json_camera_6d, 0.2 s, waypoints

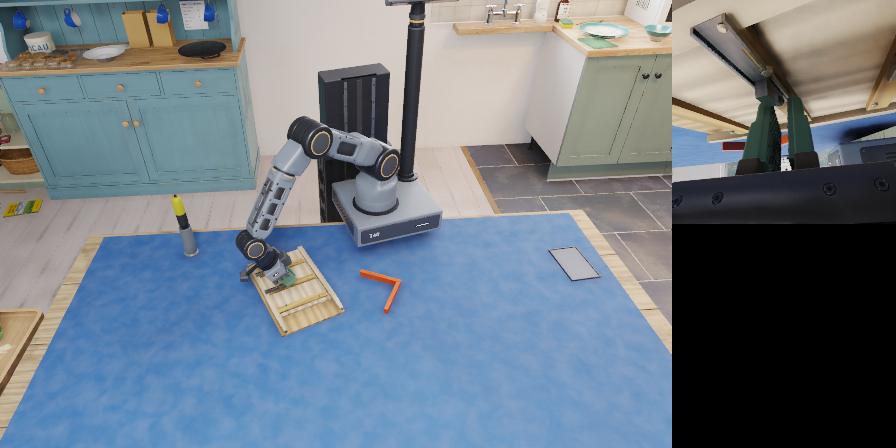R -141 166 1495, 51 58 64, -29 -58 76, 10. Base. Camera 1085, -3 -79 -61
{"arm": {"position": [-0.141, 0.166, 1.495], "rotation": [-0.810, 0.572, 0.132, -0.289, -0.584, 0.759], "gripper": 0.010}, "base": [0.000, 0.000, 0.000]}

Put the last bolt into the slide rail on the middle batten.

{"arm": {"position": [-0.141, 0.166, 1.495], "rotation": [-0.810, 0.572, 0.132, -0.289, -0.584, 0.759], "gripper": 0.000}, "base": [0.000, 0.000, 0.000]}
